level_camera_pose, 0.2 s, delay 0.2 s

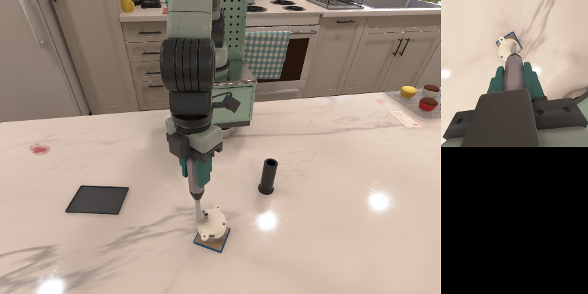R -42 365 358, 0 100 0, -77 0 64, 32. Camera 596, 1 63 77, 100 -2 0
R490591339500600500423500564032

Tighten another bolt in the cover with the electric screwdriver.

R490592340500600500423500564016
